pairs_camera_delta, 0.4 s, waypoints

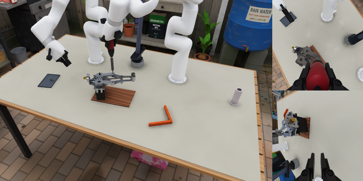R -450 -183 1353, 59 75 30, -77 41 49, 15. L -142 -265 1168, -23 53 81, 78 -40 48, 37. Camera 881, 0 -77 -64

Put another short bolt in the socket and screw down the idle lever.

R: position x=-30 y=+15 z=+13 rotation rx=+15.4 ry=+15.7 rz=+12.8 | L: position x=+0 y=-1 z=-1 rotation rx=+0.0 ry=+0.0 rz=+0.0 grip=-9
